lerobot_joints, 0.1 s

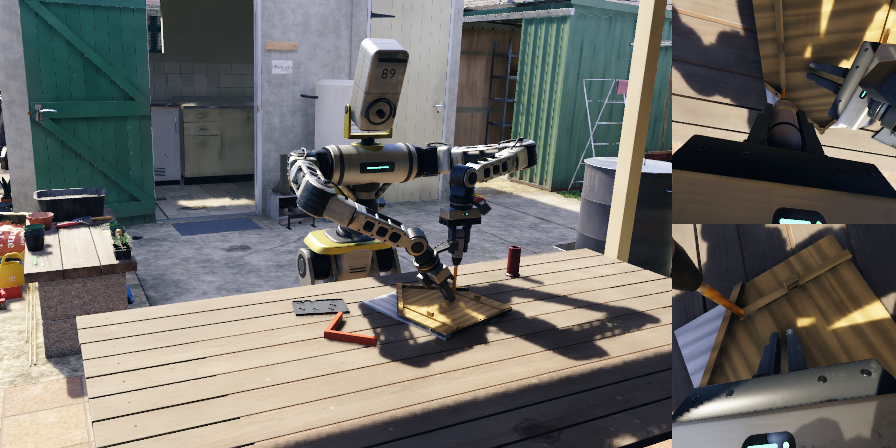R joints 86 17 -113 92 -82 32 -22, 417 80 35, 1 58 -82, 100 -1 0, 11. L joints 103 42 -103 120 -84 82 76, 367 134 154, 0 0 -100, 0 -100 0, 32. Torso joints 359. Base. Camera 1786 -891 666, -88 40 -25, 41 91 3
{"right_j1.pos": 85.7, "right_j2.pos": 17.2, "right_j3.pos": -112.7, "right_j4.pos": 92.4, "right_j5.pos": -82.0, "right_j6.pos": 32.3, "right_j7.pos": -22.1, "right_grip.pos": 10, "left_j1.pos": 103.0, "left_j2.pos": 42.1, "left_j3.pos": -102.6, "left_j4.pos": 119.8, "left_j5.pos": -83.6, "left_j6.pos": 81.8, "left_j7.pos": 76.1, "left_grip.pos": 29, "t1.pos": 358.7, "forward.pos": 0.0, "left.pos": 0.0, "turn_left.pos": 0.0}

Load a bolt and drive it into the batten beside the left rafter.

{"right_j1.pos": 85.6, "right_j2.pos": 17.1, "right_j3.pos": -112.7, "right_j4.pos": 92.2, "right_j5.pos": -81.9, "right_j6.pos": 32.4, "right_j7.pos": -22.2, "right_grip.pos": 10, "left_j1.pos": 102.6, "left_j2.pos": 42.1, "left_j3.pos": -102.9, "left_j4.pos": 119.5, "left_j5.pos": -83.7, "left_j6.pos": 81.7, "left_j7.pos": 75.8, "left_grip.pos": 20, "t1.pos": 358.4, "forward.pos": 0.0, "left.pos": 0.0, "turn_left.pos": 0.0}
